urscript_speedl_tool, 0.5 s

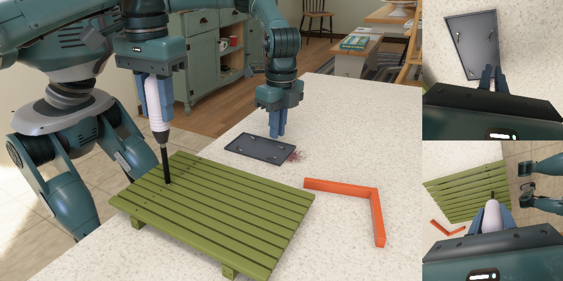R -98 206 482, 1 100 0, -82 0 57, 33. L 143 352 670, 0 100 0, 82 0 58, 10. Base. Camera 394, -2 48 88, 100 4 0

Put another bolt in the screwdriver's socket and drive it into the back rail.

speedl(in_tool([0.000, 0.001, 0.001, 0.00, 0.00, 0.00]), a=5) # right
rq_move(255) # right
speedl(in_tool([0.000, 0.000, 0.000, 0.00, 0.00, 0.00]), a=5) # left
rq_move(232) # left
set_base([0.000, 0.000, 0.000])
